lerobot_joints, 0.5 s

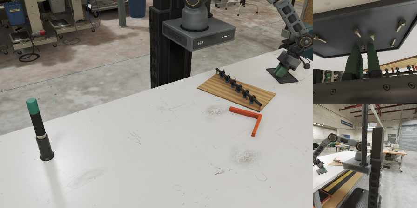R joints -32 67 72 -19 65 153, 498 206 23, -16 -44 -88, 94 -34 0, 12. Torso joints 525. Base. Camera 1317 -970 732, -71 41 -57, 50 86 -1
{"j1.pos": -31.6, "j2.pos": 67.0, "j3.pos": 72.0, "j4.pos": -18.8, "j5.pos": 64.7, "j6.pos": 153.0, "grip.pos": 13, "t1.pos": 525.3, "forward.pos": 0.0, "left.pos": 0.0, "turn_left.pos": 0.0}

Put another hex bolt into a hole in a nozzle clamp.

{"j1.pos": -31.6, "j2.pos": 66.8, "j3.pos": 72.0, "j4.pos": -18.8, "j5.pos": 64.9, "j6.pos": 153.0, "grip.pos": 0, "t1.pos": 525.3, "forward.pos": 0.0, "left.pos": 0.0, "turn_left.pos": 0.0}
